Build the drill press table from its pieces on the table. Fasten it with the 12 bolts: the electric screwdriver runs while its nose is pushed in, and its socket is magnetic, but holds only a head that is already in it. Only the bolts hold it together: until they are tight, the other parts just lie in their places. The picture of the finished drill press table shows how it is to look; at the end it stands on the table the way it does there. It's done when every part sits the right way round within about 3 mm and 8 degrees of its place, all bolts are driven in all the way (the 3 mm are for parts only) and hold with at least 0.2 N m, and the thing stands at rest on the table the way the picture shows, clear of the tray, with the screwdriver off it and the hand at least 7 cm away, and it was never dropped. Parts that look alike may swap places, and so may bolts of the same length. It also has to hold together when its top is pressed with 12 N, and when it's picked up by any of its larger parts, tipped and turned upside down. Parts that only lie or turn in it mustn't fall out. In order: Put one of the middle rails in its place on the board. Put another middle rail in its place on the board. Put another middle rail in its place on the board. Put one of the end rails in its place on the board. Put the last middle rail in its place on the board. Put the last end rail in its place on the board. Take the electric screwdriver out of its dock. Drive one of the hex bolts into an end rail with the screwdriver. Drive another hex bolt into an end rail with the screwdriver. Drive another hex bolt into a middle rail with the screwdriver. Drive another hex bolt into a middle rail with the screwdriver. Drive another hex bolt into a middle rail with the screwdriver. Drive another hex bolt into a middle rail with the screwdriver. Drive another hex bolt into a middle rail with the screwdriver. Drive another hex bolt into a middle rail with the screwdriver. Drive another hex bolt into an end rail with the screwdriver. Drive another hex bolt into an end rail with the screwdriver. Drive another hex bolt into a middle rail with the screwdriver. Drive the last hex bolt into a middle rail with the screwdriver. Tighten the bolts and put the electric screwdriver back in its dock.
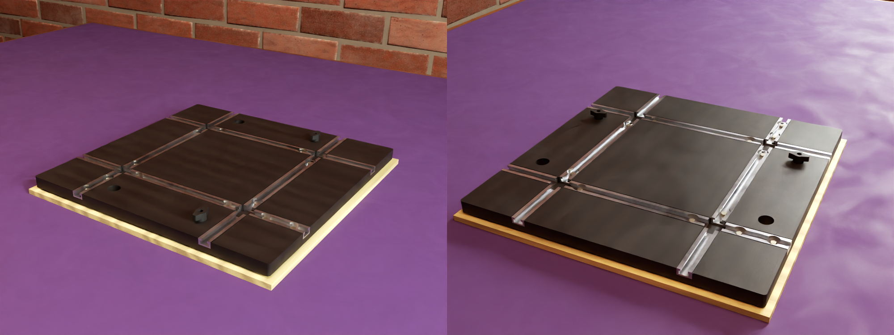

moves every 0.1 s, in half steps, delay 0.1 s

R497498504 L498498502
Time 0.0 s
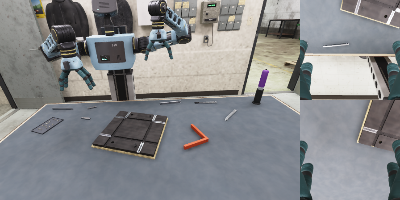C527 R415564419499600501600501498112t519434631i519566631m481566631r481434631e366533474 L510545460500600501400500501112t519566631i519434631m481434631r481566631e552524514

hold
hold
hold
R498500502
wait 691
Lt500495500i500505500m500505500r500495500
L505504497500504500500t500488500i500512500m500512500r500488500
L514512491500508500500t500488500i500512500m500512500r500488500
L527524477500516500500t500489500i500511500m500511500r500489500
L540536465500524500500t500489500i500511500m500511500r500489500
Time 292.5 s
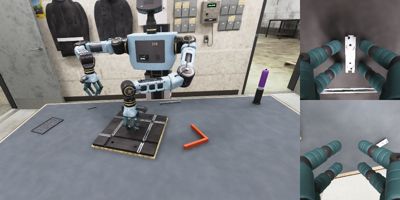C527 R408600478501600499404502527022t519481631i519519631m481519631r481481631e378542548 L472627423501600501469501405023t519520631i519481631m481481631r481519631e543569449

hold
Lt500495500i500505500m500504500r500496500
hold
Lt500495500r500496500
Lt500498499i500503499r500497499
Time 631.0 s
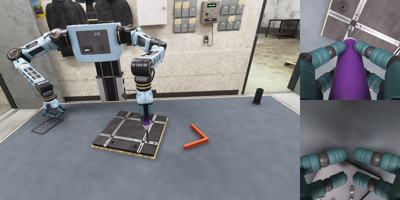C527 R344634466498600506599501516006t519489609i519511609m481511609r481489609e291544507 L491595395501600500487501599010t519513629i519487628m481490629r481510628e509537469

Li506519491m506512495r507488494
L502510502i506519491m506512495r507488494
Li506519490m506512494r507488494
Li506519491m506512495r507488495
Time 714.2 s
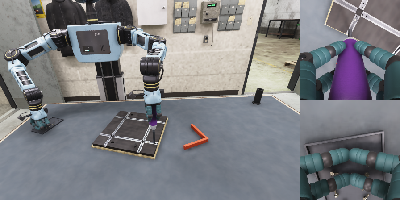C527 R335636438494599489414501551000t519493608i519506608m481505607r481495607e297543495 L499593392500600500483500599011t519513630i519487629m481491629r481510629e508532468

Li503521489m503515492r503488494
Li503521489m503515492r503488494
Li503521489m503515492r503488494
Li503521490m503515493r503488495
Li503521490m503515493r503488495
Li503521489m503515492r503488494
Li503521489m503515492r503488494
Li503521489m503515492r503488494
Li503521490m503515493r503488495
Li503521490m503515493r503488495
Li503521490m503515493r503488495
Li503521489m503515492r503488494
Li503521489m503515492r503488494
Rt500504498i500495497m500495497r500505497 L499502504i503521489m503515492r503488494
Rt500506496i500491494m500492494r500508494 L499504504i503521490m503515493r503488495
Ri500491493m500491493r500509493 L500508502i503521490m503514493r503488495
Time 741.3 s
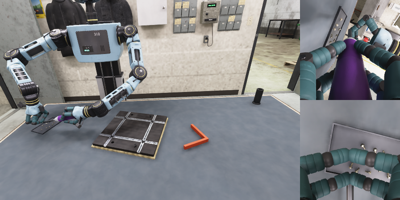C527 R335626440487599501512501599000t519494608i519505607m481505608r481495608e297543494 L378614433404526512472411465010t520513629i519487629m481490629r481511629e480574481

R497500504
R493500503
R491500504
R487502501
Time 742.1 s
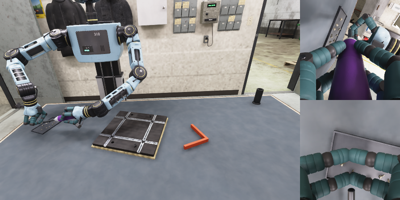C527 R331627440487599501512501599000t519494608i519505607m481505608r481495608e296543495 L377614433404526512472411465010t520513629i519487629m481490629r481511629e479574481

R492502500
hold
hold
hold
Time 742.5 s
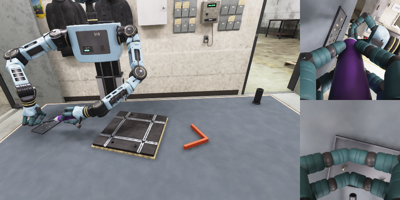C527 R330628439487599501512501599000t519494608i519505607m481505608r481495608e296543496 L377614433404526512472411465010t520513629i519487629m481490629r481511629e479574481

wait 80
R504498503498500498500
R507496504498500491500
R511496504499500487500
R515496505497500483500
R518498504498500481500
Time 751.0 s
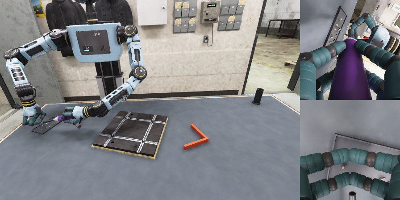C527 R331628440491600500512501599000t519494608i519505607m481505608r481495608e295542497 L377614433404526512472411465010t520513629i519487629m481490629r481511629e479574481

R518498504498500481500
R516496503497500483500
R514496501
R512496501
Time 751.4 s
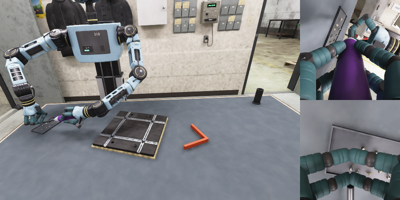C527 R333627440501600499512501599000t519494608i519505607m481505608r481495608e294542498 L377614433404526512472411465010t520513629i519487629m481490629r481511629e479574481

R508496502
R506496501
R505496503
hold
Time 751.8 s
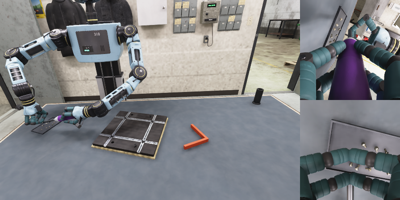C527 R335627440504600498512501599000t519494608i519505607m481505608r481495608e294542499 L377614433404526512472411465010t520513629i519487629m481490629r481511629e479574481

R506496501
hold
hold
R504498503
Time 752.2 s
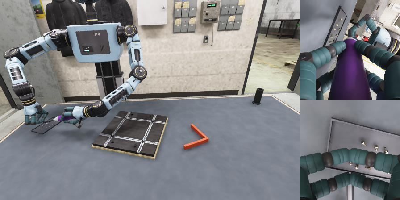C527 R335627440504600498512501599000t519494608i519505607m481505608r481495608e294542499 L377614433404526512472411465010t520513629i519487629m481490629r481511629e479574481

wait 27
Rt500505496i500493494m500492493r500508493
Rt500504498i500494496m500494495r500506495
R504498501t500503498i500496497m500495496r500505496
Rt500502499i500496498m500496497r500504497
Ri500497498
R500500502m500497498r500503498
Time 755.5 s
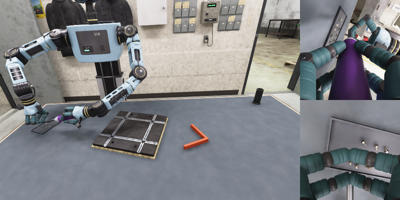C527 R336627440504600498512501599000t519494608i519505608m481505608r481495608e294542498 L378614433404526512472411465010t520513629i519487629m481490629r481511629e480574481

R495500503i500497498
R491502504
R489502504t500502499
R485502503
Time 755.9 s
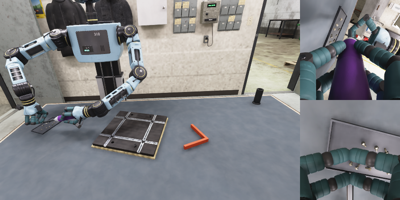C527 R335627440504600498512501599000t519494608i519505608m481505608r481495608e294542499 L377614433404526512472411465010t520513629i519487629m481490629r481511629e479574481

R485502501
R484502501500500500500i500497499
R486504499
R488504499
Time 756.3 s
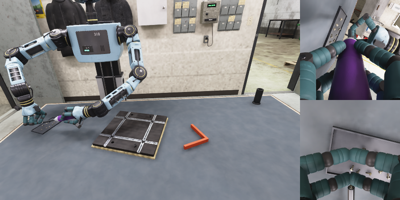C527 R332628440504600498512501599000t519493609i519506608m481505608r481495608e293541499 L377614433404526512472411465010t520513629i519487629m481490629r481511629e479574481

R492502500i500497498
hold
hold
hold
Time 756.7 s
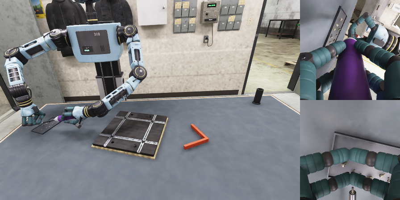C527 R330628439504600498512501599000t519493609i519506609m481505608r481495608e293541500 L377614433404526512472411465010t520513629i519487629m481490629r481511629e479574481

hold
hold
hold
hold
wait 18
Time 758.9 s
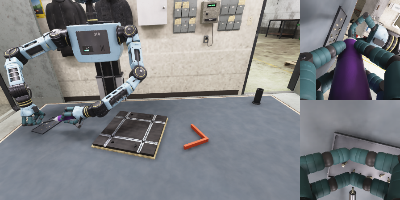C527 R330628439504600498512501599000t519493609i519506609m481505608r481495608e293541500 L377614433404526512472411465010t520513629i519487629m481490629r481511629e479574481

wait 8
R504498503m500498499 L504496501
R507496508500498502500t500500499i500499499m500500499r500500499 L513490499496500497500
R513494515499496504500t500497500i500503500m500504500r500496500 L525484497491502494500
R521490525500492510500t500496500i500505500m500506501r500494501 L544474493482506490500
R529488537499488514500 L564464489475508484500
R537486547500486518500 L585452483467512481500
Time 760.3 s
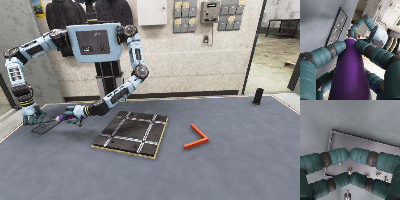C527 R332628441502600498510502599001t519491609i519508609m481508608r481492608e293541500 L381613432405529511469410469010t520513629i519487629m481490629r481510629e483573481

R543488556500484520500 L603444479462514476500e588442482
R547494559501482523500r500499500 L612438472457520473500
R547502559502482521500 L617438469455522470500
R539510549500486518500e515514479 L617438469453526470500
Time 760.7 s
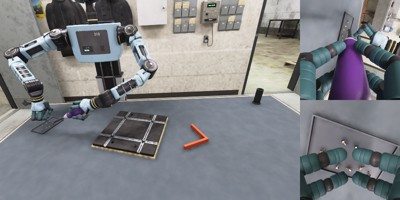C527 R338626449491600498501502600005t519489609i519510609m481511609r481489609e293542500 L396605429411544510455411491010t520512629i519487629m481490629r481510629e498564478

R531516537501488515500 L618440472454528468500
R521520525 L618440472456532468500
R513522517501496506500 L619442470456534466500e546432495
R506524509 L619446468456538464500
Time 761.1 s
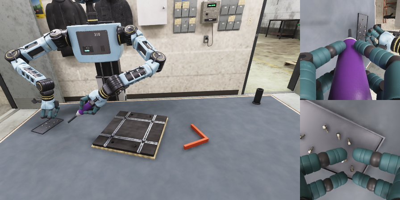C527 R343629456482598497493502600005t519489609i519511609m481511609r481489609e295544497 L416596424422562509441422521010t520512629i519487629m481491629r481510629e509554477

R503522507 L618450465457540462500
R502518502 L618454465459544463500
R500512502 L620458464461546461500
L620462464465550460500
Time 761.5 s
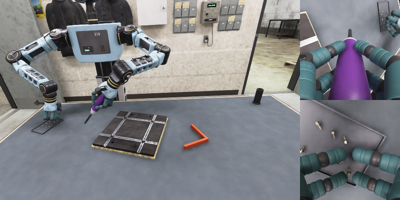C527 R344632457480598497492501600005t519489609i519511609m481511609r481489609e297546496 L435588418438578507435444552010t520512629i519487629m481491629r481510629e515544477

L620468464468552459500
L616474463470554459500
L616480465472554457500m500516492
L613486469476556458500e498466489
